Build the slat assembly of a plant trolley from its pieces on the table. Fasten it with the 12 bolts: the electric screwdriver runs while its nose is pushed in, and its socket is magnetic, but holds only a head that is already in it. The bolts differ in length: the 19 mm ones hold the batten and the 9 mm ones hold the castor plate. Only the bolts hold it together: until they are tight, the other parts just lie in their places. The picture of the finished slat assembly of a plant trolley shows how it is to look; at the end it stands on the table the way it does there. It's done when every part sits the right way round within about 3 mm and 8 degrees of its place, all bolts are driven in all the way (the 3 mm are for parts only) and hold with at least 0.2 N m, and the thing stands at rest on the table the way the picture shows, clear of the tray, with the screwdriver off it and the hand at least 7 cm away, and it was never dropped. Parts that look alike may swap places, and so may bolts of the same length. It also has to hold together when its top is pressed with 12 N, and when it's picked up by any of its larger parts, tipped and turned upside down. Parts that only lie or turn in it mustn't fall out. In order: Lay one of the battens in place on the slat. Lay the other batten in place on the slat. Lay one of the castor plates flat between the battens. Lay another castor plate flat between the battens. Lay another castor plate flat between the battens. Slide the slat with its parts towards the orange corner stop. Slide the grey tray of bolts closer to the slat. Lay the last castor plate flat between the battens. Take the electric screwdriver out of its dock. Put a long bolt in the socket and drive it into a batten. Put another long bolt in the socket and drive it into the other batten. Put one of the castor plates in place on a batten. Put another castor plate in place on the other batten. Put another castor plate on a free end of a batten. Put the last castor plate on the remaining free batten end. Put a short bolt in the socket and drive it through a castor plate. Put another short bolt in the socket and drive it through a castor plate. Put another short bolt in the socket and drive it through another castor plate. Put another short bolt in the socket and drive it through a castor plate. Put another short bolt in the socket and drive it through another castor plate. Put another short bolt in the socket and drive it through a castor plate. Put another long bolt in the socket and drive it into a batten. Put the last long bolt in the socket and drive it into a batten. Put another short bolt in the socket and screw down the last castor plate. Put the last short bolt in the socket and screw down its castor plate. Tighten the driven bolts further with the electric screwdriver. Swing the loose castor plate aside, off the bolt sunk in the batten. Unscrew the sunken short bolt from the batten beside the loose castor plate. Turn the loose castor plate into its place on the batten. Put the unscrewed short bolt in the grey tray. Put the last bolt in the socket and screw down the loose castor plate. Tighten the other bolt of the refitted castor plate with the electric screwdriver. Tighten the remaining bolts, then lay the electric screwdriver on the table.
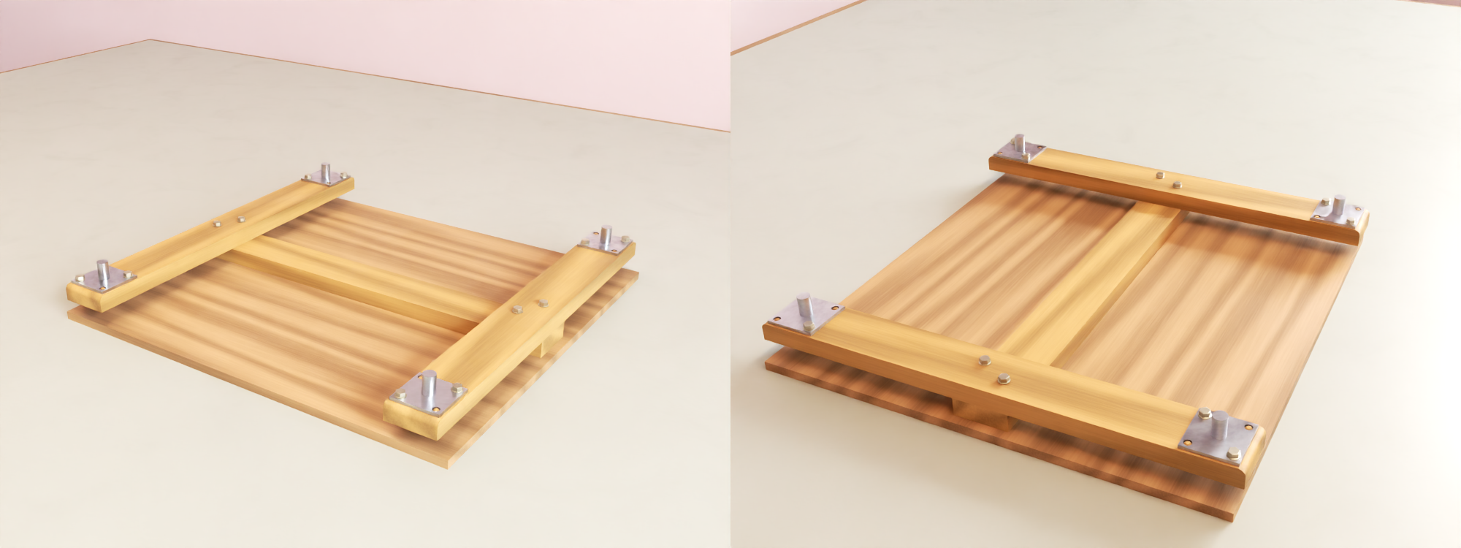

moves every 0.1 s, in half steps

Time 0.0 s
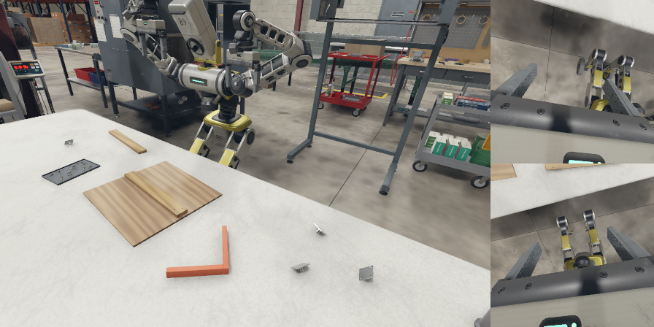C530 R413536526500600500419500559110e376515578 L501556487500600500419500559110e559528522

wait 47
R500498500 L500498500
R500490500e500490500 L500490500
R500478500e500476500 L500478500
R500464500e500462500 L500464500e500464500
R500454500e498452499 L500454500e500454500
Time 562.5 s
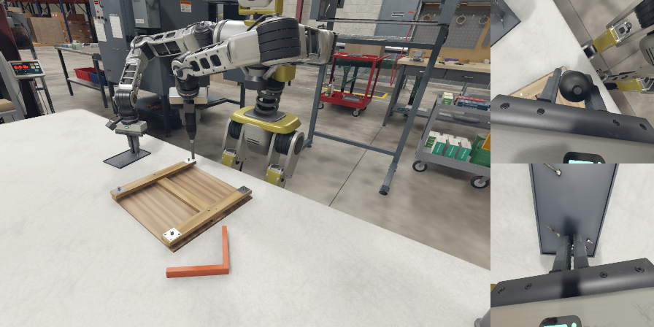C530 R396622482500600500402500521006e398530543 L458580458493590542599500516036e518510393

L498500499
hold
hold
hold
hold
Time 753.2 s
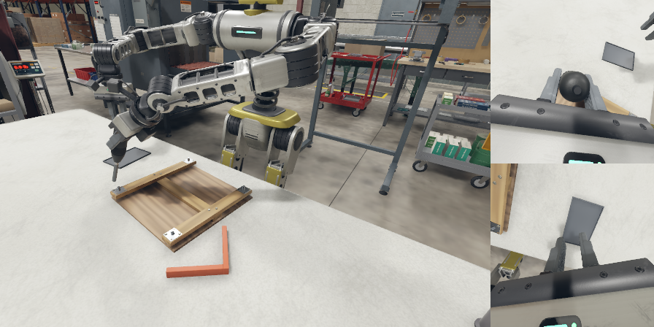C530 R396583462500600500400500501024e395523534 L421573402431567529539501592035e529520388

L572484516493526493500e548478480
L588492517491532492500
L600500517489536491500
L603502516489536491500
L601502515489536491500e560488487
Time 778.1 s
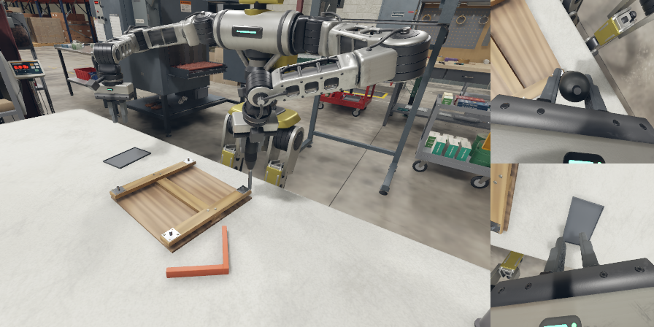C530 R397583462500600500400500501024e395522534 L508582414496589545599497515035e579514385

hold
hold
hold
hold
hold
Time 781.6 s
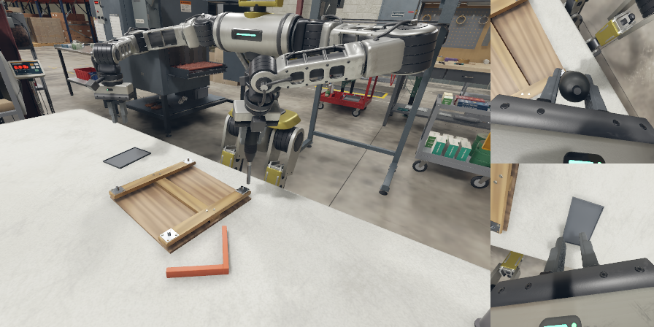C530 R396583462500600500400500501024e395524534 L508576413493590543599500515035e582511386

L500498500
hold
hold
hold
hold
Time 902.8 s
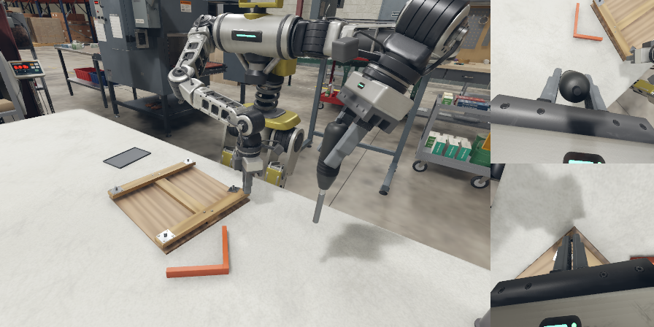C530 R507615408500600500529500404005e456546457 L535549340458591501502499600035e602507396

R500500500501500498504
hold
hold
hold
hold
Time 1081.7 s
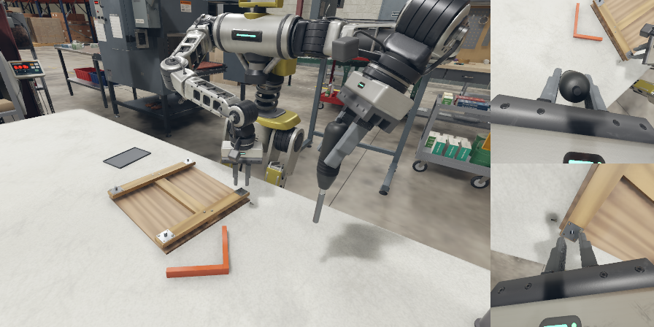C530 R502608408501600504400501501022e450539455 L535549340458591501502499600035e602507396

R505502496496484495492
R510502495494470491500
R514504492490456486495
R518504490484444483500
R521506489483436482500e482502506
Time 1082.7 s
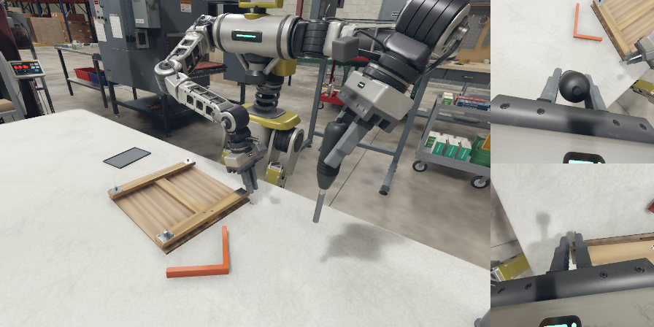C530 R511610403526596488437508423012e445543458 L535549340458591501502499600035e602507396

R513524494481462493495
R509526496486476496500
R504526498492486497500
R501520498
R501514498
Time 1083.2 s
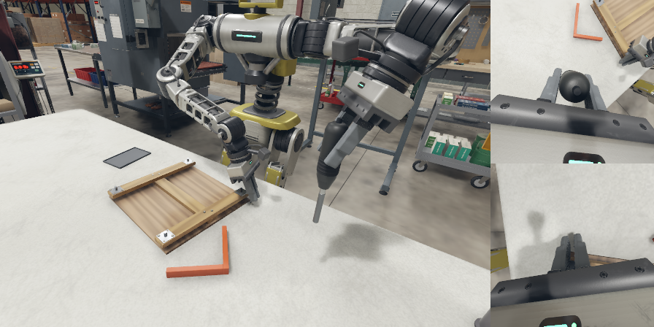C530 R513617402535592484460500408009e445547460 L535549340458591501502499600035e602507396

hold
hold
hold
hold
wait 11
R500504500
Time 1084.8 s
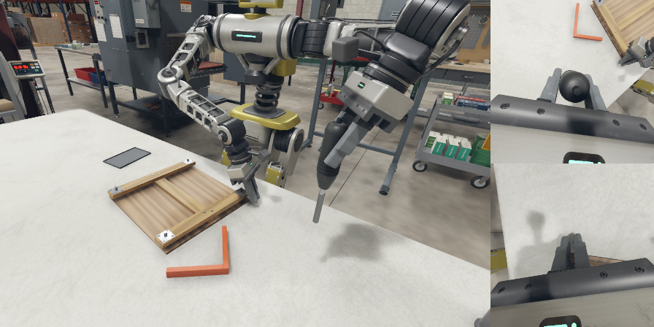C530 R514618402535592484460500409009e446547460 L535549340458591501502499600035e602507396

R500512500
R499516502
R499514502
R500510500
R500508500
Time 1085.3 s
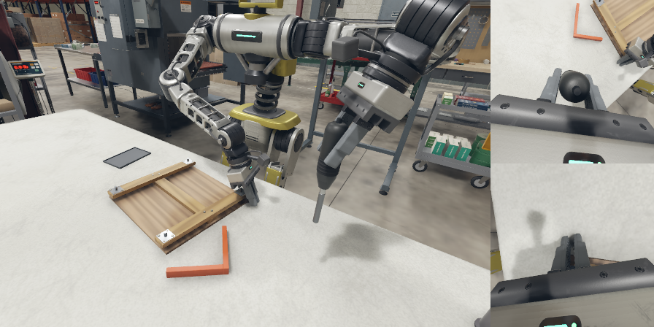C530 R514621402535592484460500409009e447549460 L535549340458591501502499600035e602507396

hold
R500504500
R500502500500500500491
hold
hold
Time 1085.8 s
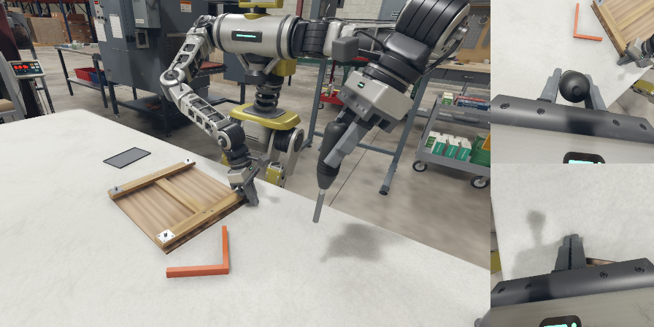C530 R514622402535592484460500408002e447549461 L535549340458591501502499600035e602507396

hold
hold
hold
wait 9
R499500502
R499494502e498488496
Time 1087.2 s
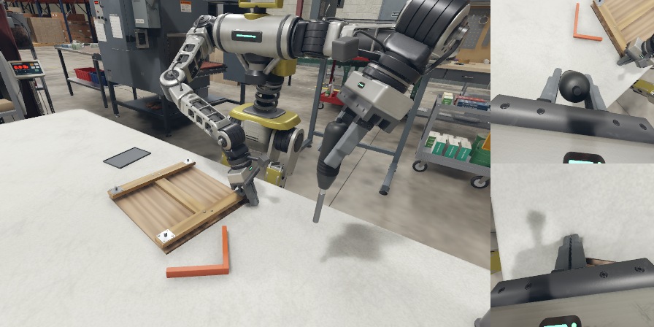C530 R514622402535592484460500409002e447549461 L535549340458591501502499600035e602507396

R499482502
R500464500
R497452501502502501500
R491446506504506500500
R484448518509516501500
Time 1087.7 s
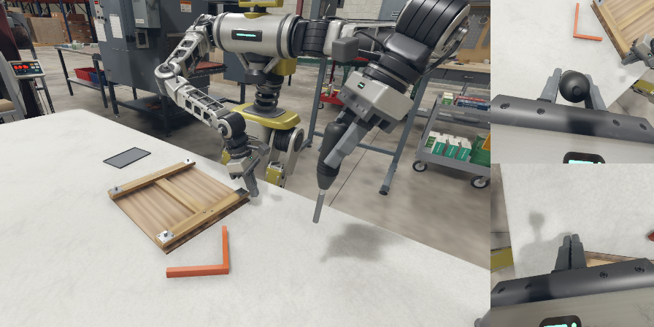C530 R513612403534593485458501409002e443544459 L535549340458591501502499600035e602507396

R469458535516532501500
R455470550521544501500
R442484563527556502500
R437492572528564503500e438492532
R434494577530568505500
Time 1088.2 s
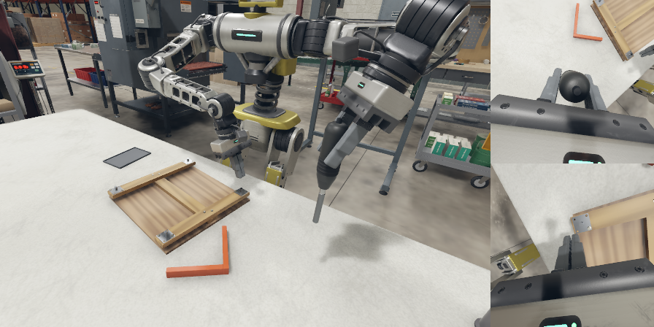C530 R502605414528595489428514432002e429540465 L535549340458591501502499600035e602507396

R431492577529568506500
R428490578528570508500
R428492578525570509500
R431494577524570510500
R431494577523570512500e453494553
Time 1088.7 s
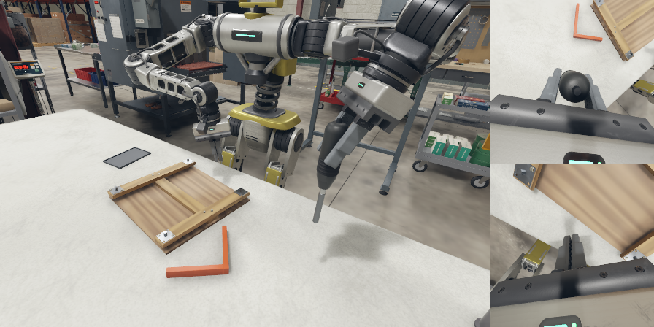C530 R482603437517599499401517499002e414540478 L535549340458591501502499600035e602507396

R432494576520572513500
R431496573519572514500
R429496569518572516500
R423496563517572515500
R416498556514570516500
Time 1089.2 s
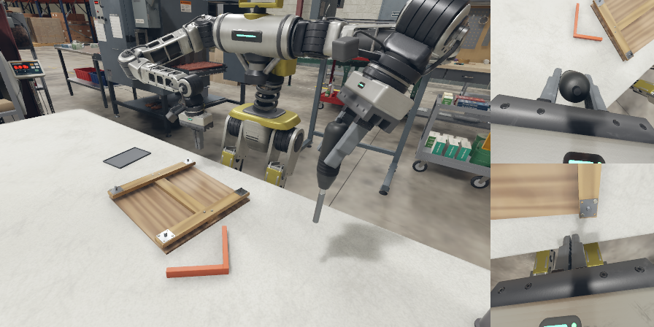C530 R463601455507600508421500562002e403538495 L535549340458591501502499600035e602507396

R410502550512570519500e470480568
R405506543512570522500
R401508538510570522500
R402510536508570521500
R406508534507570523500
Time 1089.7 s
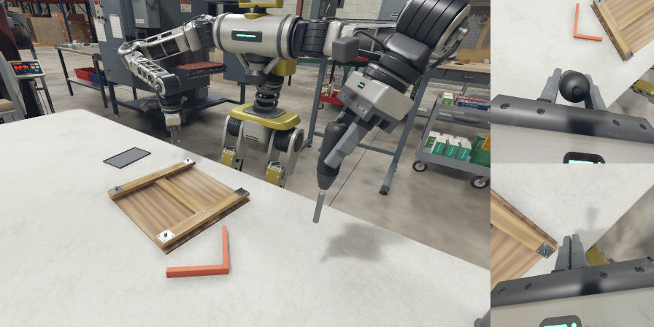C530 R438603467496599516476483596002e397534514 L535549340458591501502499600035e602507396

R405508533505570526500
R405506533502570527500e492480547
R402504536499568528500
R403504539499568528500
R405506540498568529500
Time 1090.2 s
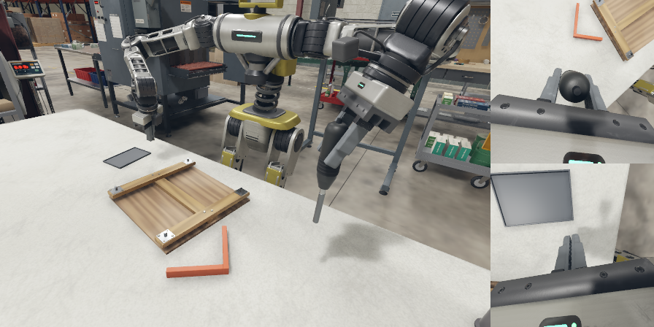C530 R413604477486596525543483589002e395530527 L535549340458591501502499600035e602507396

R409510538498564529500
R421518533498554527500
R439526526498542522500
R460536515498526515500
R480544506497514508500
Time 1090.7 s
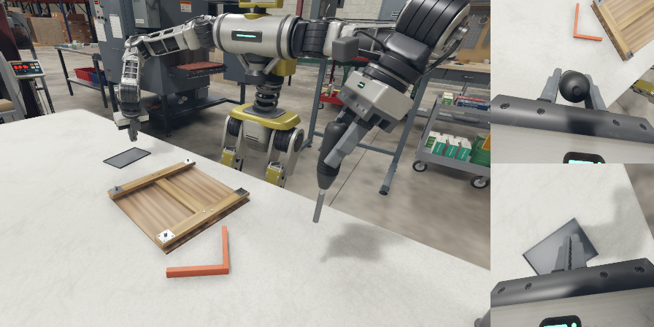C530 R394610484478592531579498561002e396530533 L535549340458591501502499600035e602507396

R493546503e503512488
R499542502
R500534500
R501526498
R500516500
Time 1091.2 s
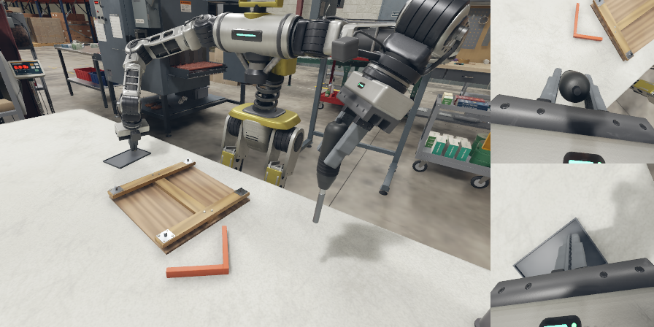C530 R393620485478592531581499559002e397534530 L535549340458591501502499600035e602507396

hold
R500502500
hold
hold
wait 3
R500500500500500500515
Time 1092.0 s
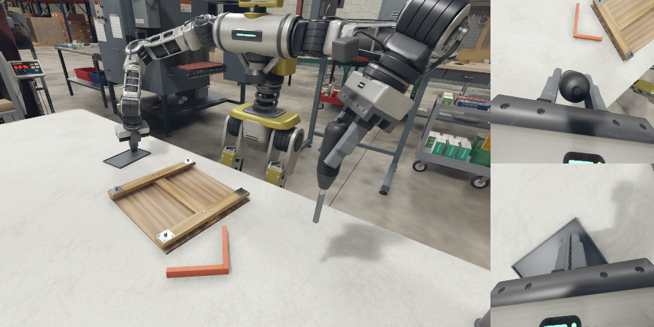C530 R393621485478592531580500559003e397534530 L535549340458591501502499600035e602507396

R500500500500500500510
hold
hold
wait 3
R500496500
R500490500
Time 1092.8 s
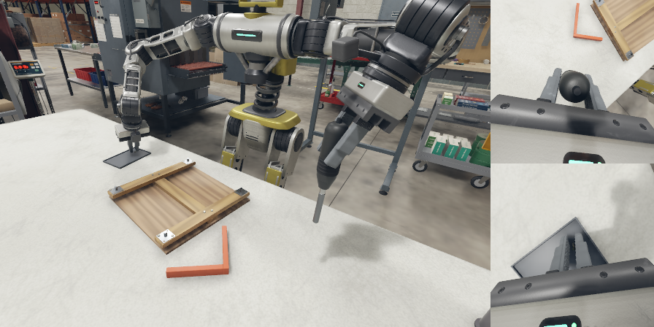C530 R393621485478592531580499559012e397534530 L535549340458591501502499600035e602507396

R500480500
R499470502
R499464502
R501464503
R500470500
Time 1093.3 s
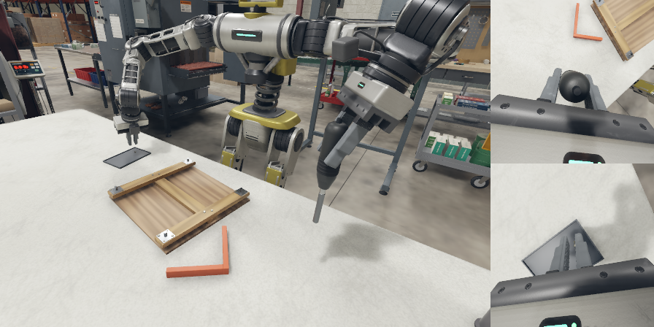C530 R393612485478592531580500559012e396531532 L535549340458591501502499600035e602507396

R500476500
R500484500
hold
hold
hold
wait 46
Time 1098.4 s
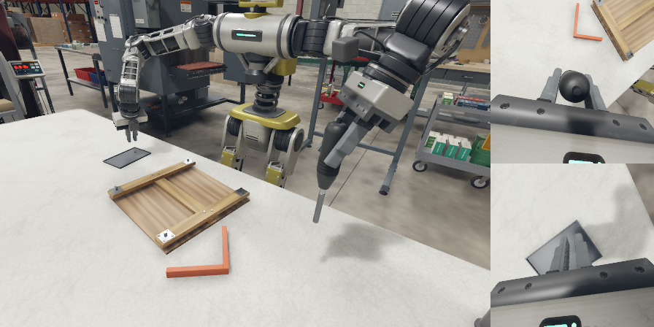C530 R393610485478592531580500559012e396530533 L535549340458591501502499600035e602507396

R500504500497500498500
R498508499493500493500
R500512500486500489500
R502518501479500485503
R502524501474500481500
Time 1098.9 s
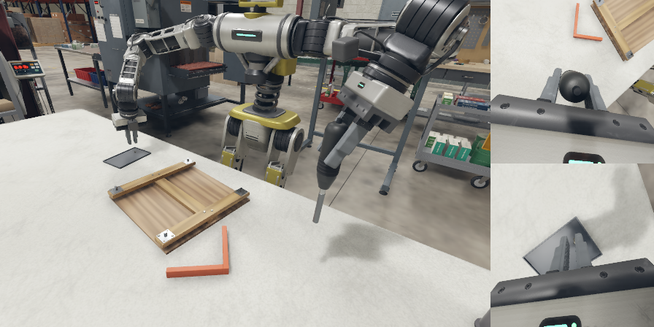C530 R393613485487597519580499559015e397528538 L535549340458591501502499600035e602507396

R500526500472500480500
R501522498474500481495
R501518498479500485500
R500514500487500490500
R499510502491500495500
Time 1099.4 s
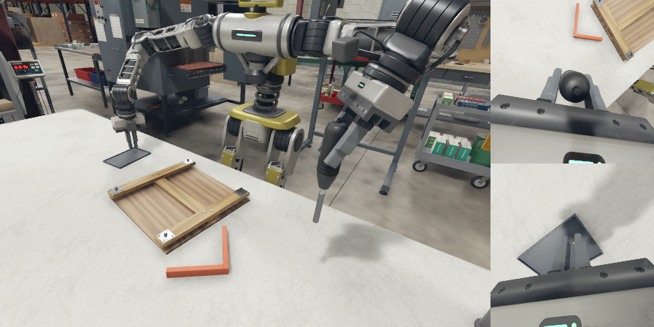C530 R394618484500600501580499560009e399526545 L535549340458591501502499600035e602507396

R499506502
hold
hold
hold
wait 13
R500504500500496500500 L495498504500502500500
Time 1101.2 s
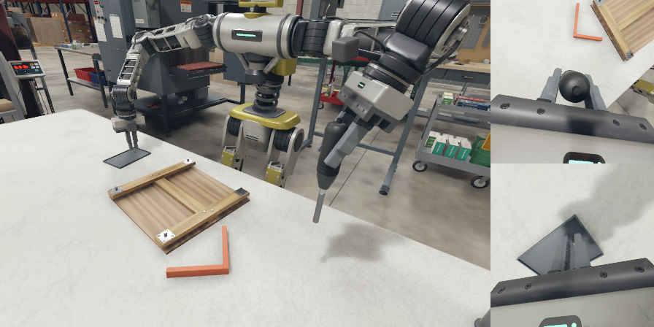C530 R393618485500600500580500560009e399526546 L535549340458591501502499600035e602507396

R500510500500492500500 L488498512499506502500
R500516500501492498500 L472496523500512504500
R500516500 L455494535499520506500
R502512501 L438492547499528506500
L428492559499532509500
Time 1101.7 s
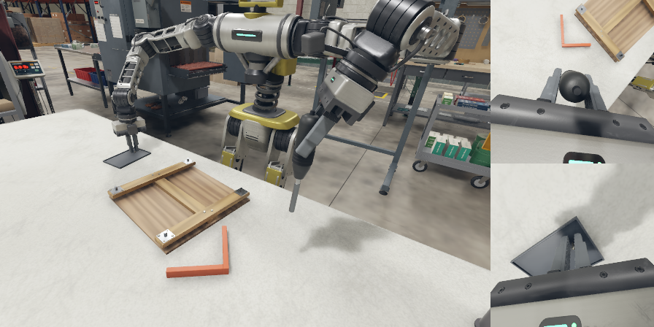C530 R394622485501600501578499563009e399528545 L524549349455589508519501598035e600507395

R500504500 L425492564499534509500
L426492567499536509500
R498502499500500500491 L425490564499536509500
L423490563499536509500e465492481
Re498496496 L423490563499534509500
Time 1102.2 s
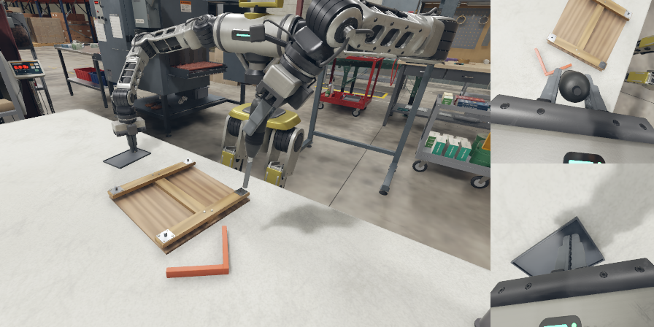C530 R393622484501600501578499563002e399528545 L504547366453585522550504587035e593507391

L425492564498534511500
L425496564498536511500
L424502561499536509500
L423504560501536510500
L424504559501534510500
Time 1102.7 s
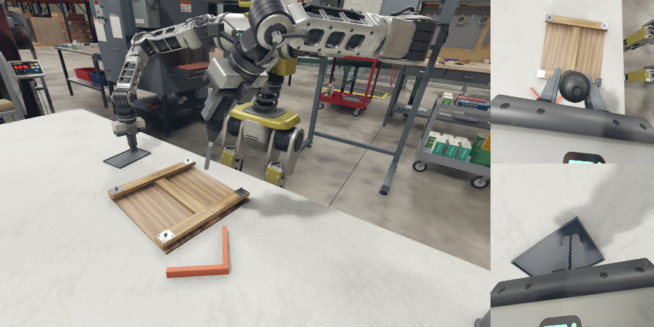C530 R393622484501600501578499563002e398527544 L484547383455581537574510566035e579507385

L427508561499534509500e431504483
L426512562498536511500
L426514562498536511500
L426514562499534509500e417510493
L426512562499534509500
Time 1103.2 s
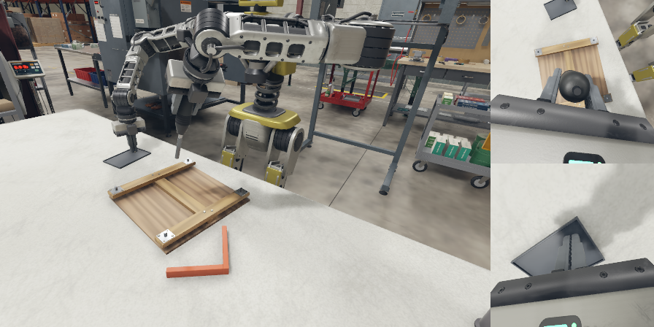C530 R393622484501600501578499563002e398527544 L464551400463578550590518539035e558510382

L425512564498534511500
L428514559498532511500e414512510
L435510552499530509500
L451508541499524506500
L468506529500516504500
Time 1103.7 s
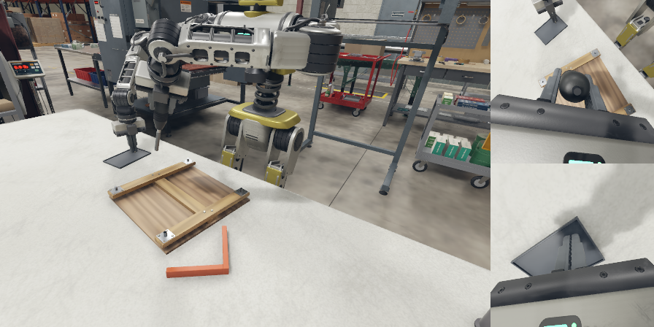C530 R393622484501600501578499563002e398527544 L448554414472577558596525513035e536513385

L483502516
L494500506499502502500
hold
hold
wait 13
R500498500
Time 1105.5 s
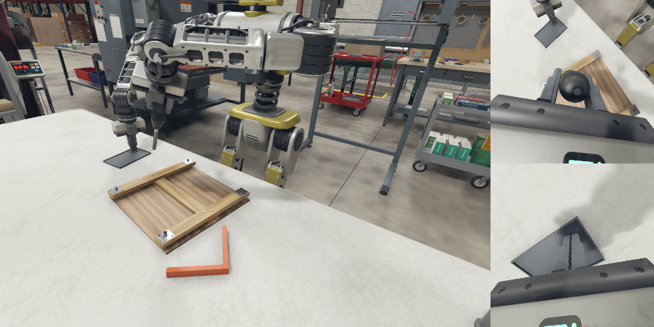C530 R393622484501600501578499563002e398527544 L446555415472577558596526511035e534514386

R500490500
R503476495498500499500
R506462490497498498500
R516458477494496491500
R528460463490496486500
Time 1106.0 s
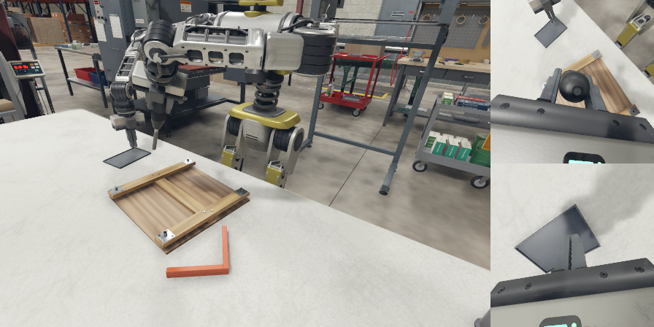C530 R396614481505600497577498564002e398525546 L446555415472577558596526511035e534514386

R539464444485494479500
R549470432481492474500
R552472424477490472500
R556472421476490471500
R556474421476492471500
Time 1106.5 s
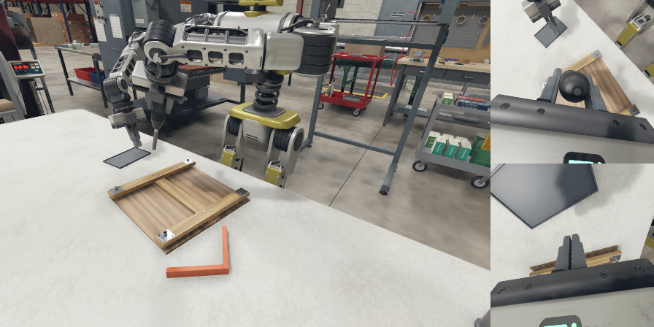C530 R409606462529594480570494571002e397527540 L446555415473577558596526511035e534514386

R556476421475492473500
R554478420475492473500e499520464
R551482421475492473500
R549484420472492473500
R551486421472492473500
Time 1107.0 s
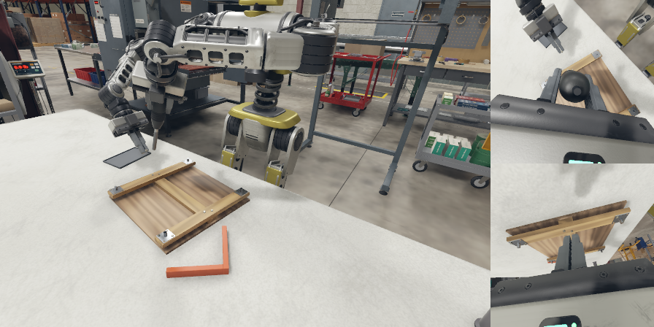C530 R423601441553576462563495577002e397534530 L446555415473577558596526511035e534513386

R550486423474494474500
R549486424474494477500
R543484435476496478500
R535480447480496483500
R526476462486498489500e505512477
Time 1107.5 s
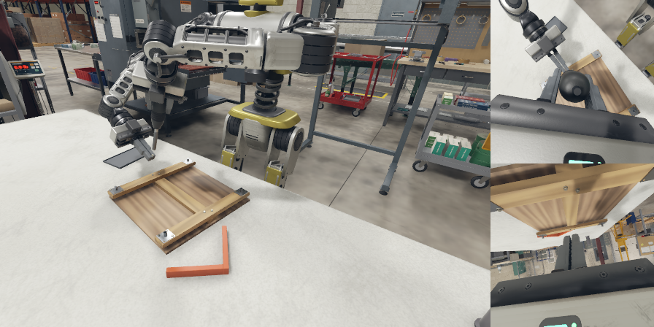C530 R433597424567557452559499581002e402544519 L446555415473577558596526511035e534513386

R519474477493500493500
R510478487
R505484496
R503492499
R502496501 L500498500
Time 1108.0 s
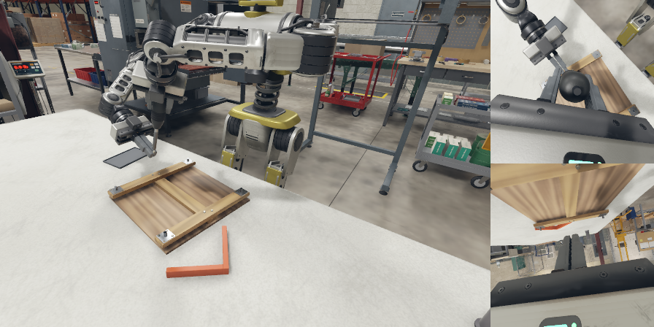C530 R436592421569553450559500581002e401544518 L446554415472577558596526511035e534514386

hold
hold
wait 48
L500500500
L500504500503500499500
L500508500
